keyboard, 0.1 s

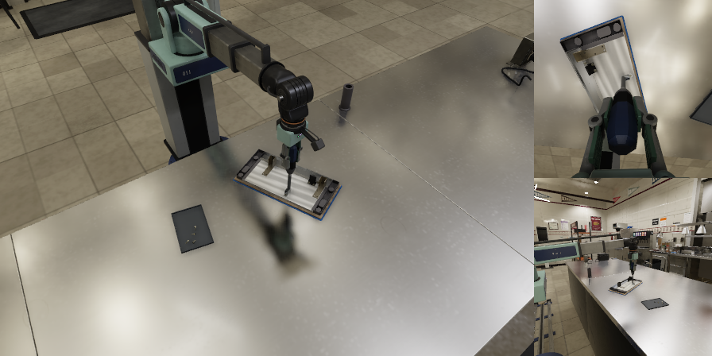R 64 728 723, 0 100 -1, -72 0 -70, 30. Base. Camera 1647, -1 74 67, 100 1 0

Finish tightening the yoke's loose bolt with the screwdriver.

> a1 r5 s1 x29
